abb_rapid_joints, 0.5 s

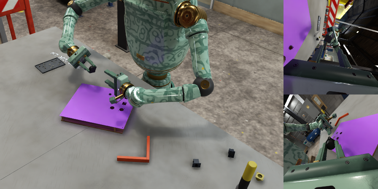R joints 52 53 -73 102 -45 47 -80, 422 -82 145, -1 98 -21, 86 -10 -50, 26. L joints 35 42 -53 98 156 -55 6, 420 45 156, 0 -100 0, 0 0 100, 47. Torso joints 303. Base. Camera 1137 946 972, -57 -53 -63, -71 71 4
T_ROB_R: MoveAbsJ [52.3,53.4,-73.1,102.1,-44.8,47.5,-80.4], vmax, fine, tool0;
T_ROB_R: g_MoveTo 25.8;
T_ROB_L: MoveAbsJ [34.8,42.0,-52.6,98.5,156.1,-54.8,6.2], vmax, fine, tool0;
T_ROB_L: g_MoveTo 47.0;
Set_torso [303.4];
Set_base [0.0,0.0,0.0];

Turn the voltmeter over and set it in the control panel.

T_ROB_R: MoveAbsJ [47.9,44.9,-71.5,98.5,-33.1,46.3,-78.2], vmax, fine, tool0;
T_ROB_R: g_MoveTo 0.0;
T_ROB_L: MoveAbsJ [33.9,40.8,-51.3,98.8,153.9,-54.8,7.8], vmax, fine, tool0;
